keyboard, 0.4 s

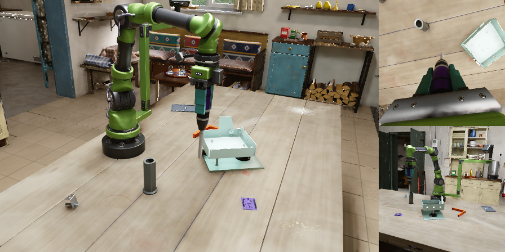R 52 308 822, 0 100 -1, 43 1 90, 37. Camera 1361, 2 41 91, 100 -4 0

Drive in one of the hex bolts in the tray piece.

> d71 f7 w48 e23 x37
